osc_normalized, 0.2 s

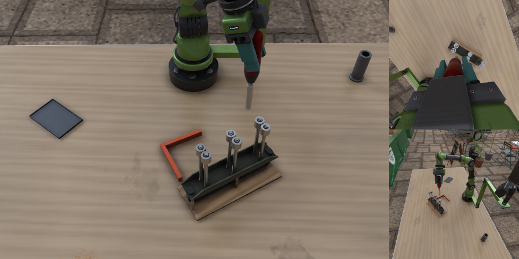R 382 141 402, 11 32 -94, 94 -34 0, 39. Camera 1025 34 956, -63 -2 -78, -1 100 -2

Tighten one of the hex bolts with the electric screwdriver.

[0.173, -0.212, -0.031, 0.003, 0.006, -0.150, 0.39]
